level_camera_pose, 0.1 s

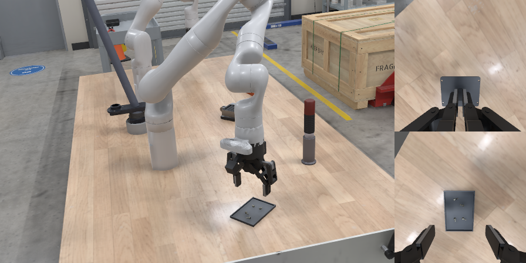R 91 671 1086, 0 100 0, -77 0 64, 85. L -67 651 2445, 1 100 0, 91 -1 -42, 7. Camera 753, -4 41 91, 100 9 0
R523668522500600500423500564085 L483663861501600500591499458007

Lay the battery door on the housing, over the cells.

L486662849500600500590500457004
